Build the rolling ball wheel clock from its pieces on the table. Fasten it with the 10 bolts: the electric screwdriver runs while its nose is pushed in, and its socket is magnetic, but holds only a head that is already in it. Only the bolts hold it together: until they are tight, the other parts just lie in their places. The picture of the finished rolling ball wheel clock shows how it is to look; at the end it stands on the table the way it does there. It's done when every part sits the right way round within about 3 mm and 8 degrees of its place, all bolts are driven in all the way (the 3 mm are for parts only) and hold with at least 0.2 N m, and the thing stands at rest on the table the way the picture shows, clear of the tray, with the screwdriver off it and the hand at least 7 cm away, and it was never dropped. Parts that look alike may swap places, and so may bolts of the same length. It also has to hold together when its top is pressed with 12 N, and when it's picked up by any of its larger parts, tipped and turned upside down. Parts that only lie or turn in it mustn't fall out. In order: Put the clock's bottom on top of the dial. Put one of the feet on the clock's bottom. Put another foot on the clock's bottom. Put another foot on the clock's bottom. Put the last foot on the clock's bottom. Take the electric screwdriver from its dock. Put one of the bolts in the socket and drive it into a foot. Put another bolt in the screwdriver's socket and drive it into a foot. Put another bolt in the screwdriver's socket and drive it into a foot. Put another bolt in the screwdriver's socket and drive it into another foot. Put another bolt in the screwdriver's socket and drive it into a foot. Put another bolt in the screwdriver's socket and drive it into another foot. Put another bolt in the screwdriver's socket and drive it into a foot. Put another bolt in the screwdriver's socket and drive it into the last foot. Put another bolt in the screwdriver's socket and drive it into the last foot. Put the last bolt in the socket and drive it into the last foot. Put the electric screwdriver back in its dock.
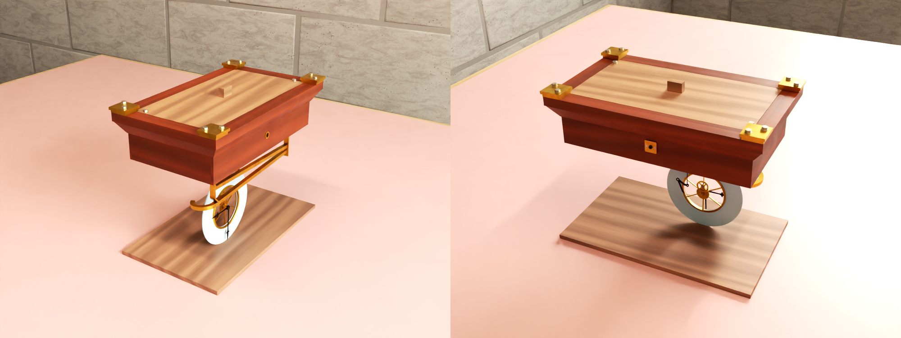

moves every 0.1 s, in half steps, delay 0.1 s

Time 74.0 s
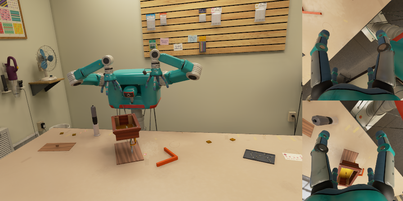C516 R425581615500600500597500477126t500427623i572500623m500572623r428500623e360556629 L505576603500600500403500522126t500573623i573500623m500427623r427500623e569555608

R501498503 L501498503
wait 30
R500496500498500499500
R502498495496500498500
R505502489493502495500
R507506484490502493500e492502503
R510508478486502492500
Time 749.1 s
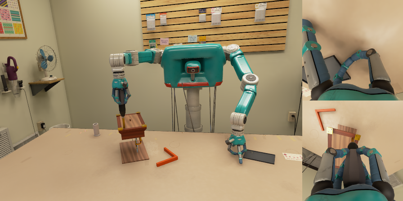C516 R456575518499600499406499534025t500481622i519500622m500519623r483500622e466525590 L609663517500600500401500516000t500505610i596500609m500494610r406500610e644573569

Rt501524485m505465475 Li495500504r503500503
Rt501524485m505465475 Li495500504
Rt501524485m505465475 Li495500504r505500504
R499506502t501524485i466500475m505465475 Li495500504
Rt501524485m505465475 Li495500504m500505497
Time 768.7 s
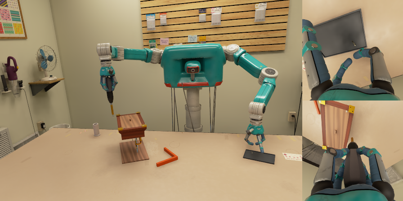C516 R438561541500600501406500534025t500481622i519500622m500519623r483500622e442517612 L634651520500600500400500505009t500511611i596500609m500489611r404500608e674566573

Rt501525485i465499473m505465475r526499484
Rt501525485i465499473m505465475r526499484
Rt501525485i465499473m505465475r526499484
Rt501524485i465499473m505465474r526499483
Rt501524485i465499473m505465474r526499483
Rt501524485i465499473m505465475r526499484
Rt501525485i465499473m505465475r526499484
Rt501525485i465499473m505465475r526499484
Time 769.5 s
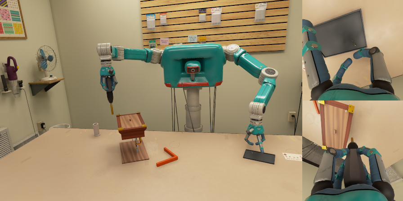C516 R438562541500600500406499534025t500481622i519500622m500519623r483500622e442517612 L635651520500600500400500505009t500511611i596500609m500489611r404500608e674566573

Rt501524485i465499473m505465475r526499484
Rt501524485i465499473m505465474r526499483
Rt501524485i465499473m505465475r526499484
Rt501525485i465499473m505465475r526499484
Rt501525485i465499473m505465475r526499484
Rt501524485i465499473m505465475r526499484
Rt501524485i465499473m505465474r526499483
Rt501524485i465499473m505465475r526499484
Rt501525485i465499473m505465475r526499484
Rt501525485i465499473m505465475r526499484
Rt501524485i465499473m505465475r526499484
Rt501524485i465499473m505465474r526499483
Rt501524485i465499473m505465475r526499484
Rt501525485i465499474m505465475r526499484
Rt501525485i465499474m505465475r526499484 L500498500
Rt501524485i465499473m505465475r526499484 L495506498500502500500
Rt501524485i465499473m505465474r526499483 L489516495
Rt501524485i466499474m505465475r526499484 L483526490500502500500
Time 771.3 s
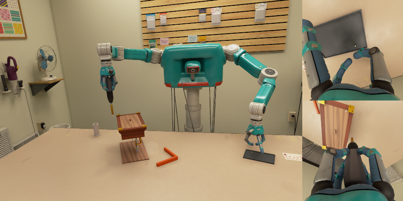C516 R438562541499600500406499534025t500481622i519500622m500519623r483500622e442517612 L634652520500600500400500506009t500511611i596500609m500489611r404500608e671567572

Rt501525485i466499474m505465475r526499484 L481532489500504500500
Rt501525485i465499474m505465475r526499484 L486530492
Rt501524485i465499473m505465474r526499484 L495526498
Rt501524485i465499473m505465474r526499483 L500518500
Rt501524485i466499474m505465475r526499484 L501512503
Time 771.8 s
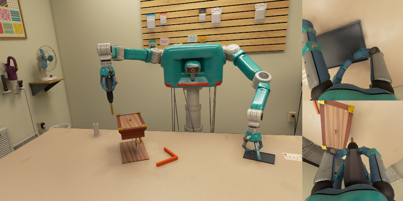C516 R438562541499600500406499534025t500481622i519500622m500519623r483500622e442517612 L630661517500600500400500508009t500511611i596500609m500489611r404500608e662572572

Rt501525485i466499474m505465475r526499484 L501506503
Rt501525485i465499474m505465475r526499484 L500506504
Rt501524485i465499473m505465474r526499484
Rt501524485i465499473m505465474r526499483
Rt501524485i466499473m505465474r526499484 Lt500496501m500504501
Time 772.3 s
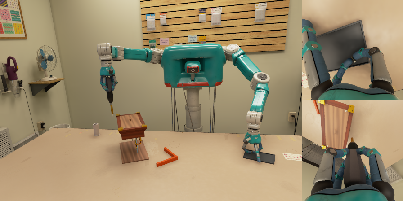C516 R437562541500600500406500534025t500481622i519500622m500519623r483500622e442517612 L630662517500600500400500508008t500511610i596500609m500490610r404500608e662572572

R502494501t501525485i466499474m505465475r526499484
Rt501525485i466499474m505465475r526499484 Lt500496501m500504501
Rt501524485i465499473m505465474r526499484 Lt500496501m500504501
Rt501524485i465499473m505465474r526499483 Lt500500501m500501500
Rt501524485i465499473m505465474r526499484 Lt500499499i499500501m500503498r501500501
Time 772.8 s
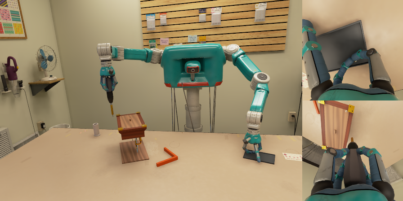C516 R437562541500600500406500534025t500481622i519500622m500519623r483500622e442517612 L630662517500600500400500508000t500506611i596500609m500494611r404500608e662572572

Rt501525485i466499474m505465475r526499484 Lt500498497i496500504m500504496r503500503
Rt501525485i466499474m505465475r526499484 Lt500497498i495500504m500505497r505500504
Rt501524485i465499473m505465474r526499484 Lr505500504
Rt501524485i465499473m505465474r526499484 Li497500503r504500503
Rt501524485i465499473m505465474r526499484 Lt500496498i498500501m500506496r505500504
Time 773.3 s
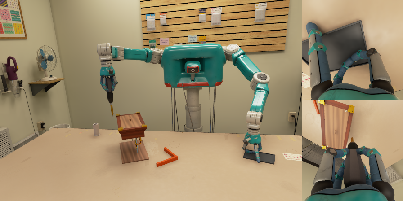C516 R438562541500600500406500534025t500481622i519500622m500519623r483500622e442517612 L630662517500600500400500508000t500506610i590500614m500494610r409500613e662572572

Rt501525485i466499474m505465475r526499484 L501500503i497500502r505500504
Rt501525485i466499474m505465475r526499484 L500496504t500497498i496500503m500505497r506500504
Rt501524485i465499473m505465474r526499484 L500490504t500498499i494500504m500504498r504500503
Rt501524485i465499473m505465474r526499484 L503484503r502500501
Rt501524485i465499473m505465474r526499484 L502478501i498500501m500503498r502500501
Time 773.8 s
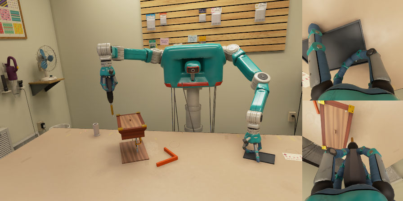C516 R438562540499600500406499534025t500481622i519500622m500519623r483500622e442517612 L630661518500600500400500508000t500506610i586500617m500495610r413500616e663572572

Rt501525485i466499474m505465475r526499484 L501476503i499500500r500500499
Rt501525485i466499474m505465475r526499484 L501478503t500499499i499500500m500502498r501500500
Rt501524485i465499473m505465474r526499484 Li499500500
Rt501524485i465499473m505465474r526499484 Li501500499
Rt501524485i465499473m505465474r526499484 Li502500499m500502499r499500500
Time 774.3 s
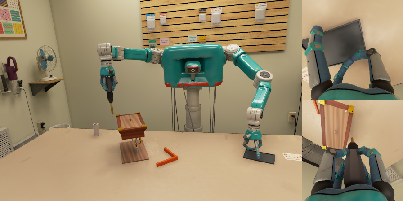C516 R438562540499600500406499534025t500481622i519500622m500519623r483500622e442517612 L630657518500600500400500508000t500506610i584500617m500494610r415500616e665570571

Rt501525485i466499474m505465475r526499484 Lt500499500i503500499
Rt501525485i466499474m505465474r526499484 Li502500499r498500499
Rt501524485i466499473m505465474r526499484 Li501500499
Rt501524485i465499473m505465474r526499484
Rt501524485i465499473m505465474r526499484 Li501500499
Rt501525485i466499473m505465474r526499484
Rt501525485i466499474m505465474r526499484
Rt501524485i466499474m505465474r526499484
Rt501524485i466499473m505465474r526499484
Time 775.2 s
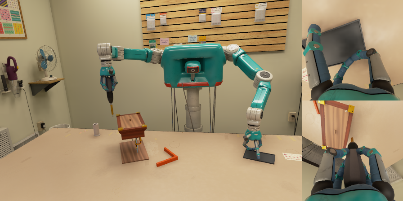C516 R438562540499600500406499534025t500481622i519500622m500519623r483500622e442517612 L630657518500600500400500508000t500506611i587500615m500494611r413500615e665570571

Rt501524485i465499473m505465474r526499484
Rt501525485i466499473m505465474r526499484 Li501500500
Rt501525485i466499473m505465474r526499484 Lm500503498
Rt501524485i466499474m505465474r526499484
Rt501524485i466499473m505465474r526499484
Rt501524485i466499473m505465474r526499484 Li501500499
Rt501525485i466499473m505465474r526499484
Rt501525485i466499473m505465474r526499484
Rt501524485i466499473m505465474r526499484 Li499500500
Rt501524485i466499473m505465474r526499484
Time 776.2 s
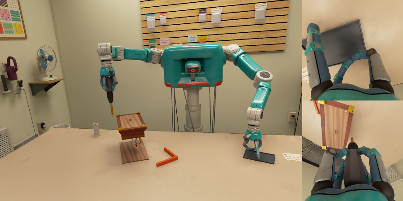C516 R438562540500600500406499534025t500481622i519500622m500519623r483500622e442517612 L630657518500600500400500508000t500506611i588500615m500495611r413500615e665570571

Rt501524485i466499473m505465474r526499484
Rt501525485i466499473m505465474r526499484
Rt501525485i466499473m505465474r526499484
Rt501524485i466499474m505465474r526499484
Rt501524485i466499473m505465474r526499484
Rt501524485i466499473m505465474r526499484
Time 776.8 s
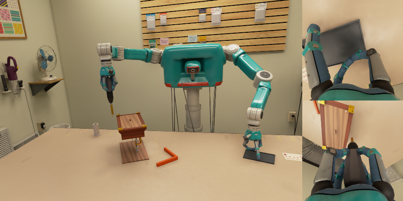C516 R438562540500600500406499534025t500481622i519500622m500519623r483500622e442517612 L630657518500600500400500508000t500506611i588500615m500495611r413500615e665570571

Rt501525485i466499473m505465474r526499484
Rt501525485i466499474m505465474r526499484
Rt501524485i466499474m505465474r526499484
Rt501524485i466499473m505465474r526499484
Rt501524485i466499473m505465474r526499484
Rt501525485i466499474m505465474r526499484
Rt501525485i466499474m505465474r526499484
Rt501524485i466499474m505465474r526499484
Rt501524485i466499473m505465474r526499484
Rt501524485i466499473m505465474r526499484
Rt501525485i466499474m505465474r526499484
Rt501525485i466499474m505465474r526499484
Rt501524485i466499474m505465474r526499484
Rt501524485i466499473m505465474r526499484
Rt501524485i466499474m505465474r526499484
Rt501525485i466499474m505465474r526499484
Rt501525485i466499474m505465474r526499484
Rt501524485i466499474m505465474r526499484
Rt501524485i466499473m505465474r526499484
Rt501524485i466499474m505465474r526499484
Rt501525485i466499474m505465474r526499484
Rt501525485i466499474m505465474r526499484
Rt501524485i466499474m505465474r526499484 L499494502
Rt501524486i466499474m505465474r526499484 L501486503
Rt501524485i466499474m505465474r526499484 L499476502
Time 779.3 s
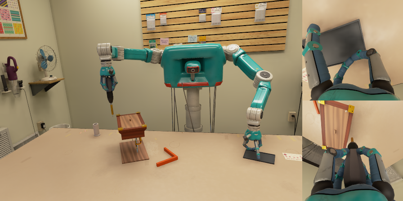C516 R438562540500600500406499534025t500481622i519500622m500519623r483500622e442517612 L630657518500600500400500508000t500506611i588500615m500495611r413500615e666569571

Rt501525485i466499474m505465474r526499484 L494464504
Rt501525485i466499474m505465474r526499484 L487450505
Rt501524485i466499474m505465474r526499484 L474436508
Rt501524486i466499474m505465474r526499484 L467430511
Rt501524485i466499474m505465474r526499484 L466434513
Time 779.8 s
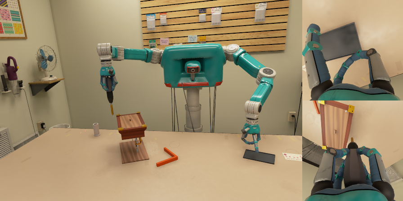C516 R438562540499600500406499534025t500481622i519500622m500519623r483500622e442517612 L626644519500600500400500508000t500506611i588500615m500495611r413500615e670563569

Rt501525485i466499474m505465474r526499484 L469446510
Rt501525485i466499474m505465474r526499484 L478462510
Rt501524485i466499474m505465474r526499484 L489474506
Rt501524486i466499474m505465474r526499484
Rt501524485i466499474m505465474r526499484 L499494502
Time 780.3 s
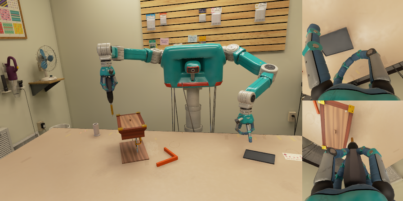C516 R438562540500600500406499534025t500481622i519500622m500519623r483500622e442517612 L620634521500600500400500508000t500506611i588500615m500495611r413500615e671559568

Rt501525485i466499474m505465474r526499484 L501496503
Rt501525485i466499474m505465474r526499484
Rt501524485i466499474m505465474r526499484
Rt501524486i466499474m505465474r526499484
Rt501524485i466499474m505465474r526499484
Rt501525485i466499474m505465474r526499484
Rt501525485i466499474m505465474r526499484
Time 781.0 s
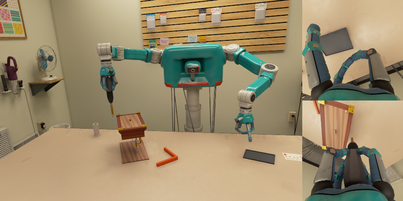C516 R438562540500600500406499534025t500481622i519500622m500519623r483500622e442517612 L620634521500600500400500508000t500506611i588500615m500495611r413500615e671559568

Rt501524485i466499474m505465474r526499484 B500500501
R506494496500498500500t501524486i466499474m505465474r526499484 L507498505 B498500510
R523494477500494500500t501524485i466499474m505465474r526499484 L526498511499496502500 B495500528
R548492456500490500500t501525485i466499474m505465474r526499484 L552496521499490502500 B492500545
R563492447500488500500t501525485i466499474m505465474r526499484 L563498526500486500500 B490502554
R555494459500490500500t501524485i466499474m505465474r526499484 L551498523500490500500 B490504556
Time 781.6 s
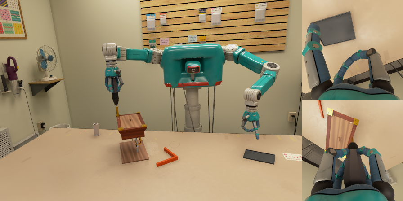C516 R455561525500600501402500520025t500481622i519500622m500519623r483500622e456517593 L639633532500600500400500493000t500506611i588500615m500495611r413500615e687558587

R531496479t501524486i466499474m505465474r526499484 L529496513500494500500 B492505552
R507496499t501524485i466499474m505465474r526499484 L508496501500500500500 B494507542
R478494521497504501500t501525485i466499474m505465474r526499484 L484498486500506500500 B497509523
R452494540498510499500t501525485i466499474m505465474r526499484e444492539 L463496475500510500500
R446494544500512500500t501524485i466499474m505465474r526499484 L457494474501512498500
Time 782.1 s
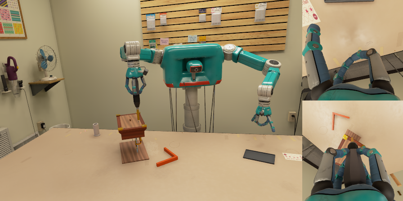C516 R475562513499600500400499507025t500481622i519500622m500519623r483500622e459517585 L655634544499600500402499480000t500506611i588500615m500495611r413500615e692558602

R460494537500508500500t501524486i466499474m505465474r526499484 L467494481501508498500
R481492522500504500500t501524485i466499474m505465474r526499484 L483496488500504500500
R493494510500504500500t501525485i466499474m505465474r526499484 L493498495
R496496505t501525485i466499474m505465474r526499484 L496498498497502501500
R495494507t501524485i466499474m505465474r526499484 L497496501
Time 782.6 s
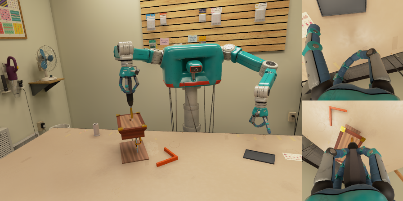C516 R468562519500600500401500512025t500481622i519500622m500519623r483500622e454516590 L649634541500600500401500485000t500506611i588500615m500495611r413500615e687559599

Rt501524485i466499474m505465474r526499484 L499496502
Rt501524485i466499474m505465474r526499484 L499498502500500500500
Rt501525485i466499474m505465474r526499484 B500500500
Rt501525485i466499474m505465474r526499484 L501496503
Rt501524485i466499474m505465474r526499484
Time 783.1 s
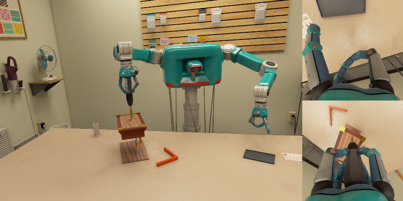C516 R467562520500600500401500512025t500481622i519500622m500519623r483500622e453516591 L649634541500600500401500485000t500506611i588500615m500495611r413500615e688559600

R498494504t501524486i466499474m505465474r526499484 L499496502
R497496501t501524485i466499474m505465474r526499484
Rt501525485i466499474m505465474r526499484
Rt501525485i466499474m505465474r526499484
Rt501524485i466499474m505465474r526499484 L501496503
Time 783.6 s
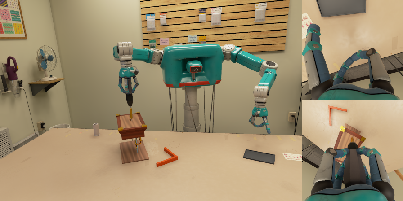C516 R467562519500600500401500512025t500481622i519500622m500519623r483500622e453516590 L649633541500600500401500485000t500506611i588500615m500495611r413500615e687559599

Rt501524485i466499474m505465474r526499484
Rt501524485i466499474m505465474r526499484
Rt501525485i466499474m505465474r526499484
Rt501525485i466499474m505465474r526499484
Rt501524485i466499474m505465474r526499484
